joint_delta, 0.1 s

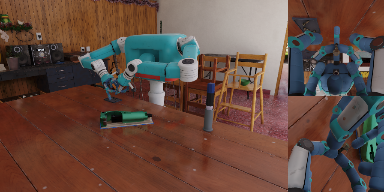R joints 56 49 -63 116 -96 48 -112, 385 -40 875, 0 70 -71, 100 1 2, 0, tips 0 -6 110, 75 0 122, 0 7 111, -75 0 122. L joints 64 41 -66 113 -100 48 124, 384 -22 897, 0 -71 -71, 71 50 -50, 58, tips 0 36 124, 36 0 124, 0 -36 123, -35 0 123. Torso joints 410. Base. Camera 1192 843 1216, -74 -60 -30, -63 78 -2

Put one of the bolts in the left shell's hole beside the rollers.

R500500500500500500500501t500504497i500500500m500493495r501500500 L499489495491491498502500t500500500i500500500m500500500r500500500 B500500500
